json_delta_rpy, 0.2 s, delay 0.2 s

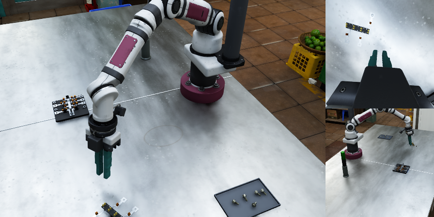R 462 310 62, 14 10 -99, 62 -79 1, 13. Camera 518 875 728, -29 -72 -63, -93 37 0

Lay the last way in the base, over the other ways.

{"arm": {"position": {"x": -4.4, "y": 22.9, "z": -11.3}, "rotation": {"roll": 0.4, "pitch": -0.6, "yaw": -3.1}}}
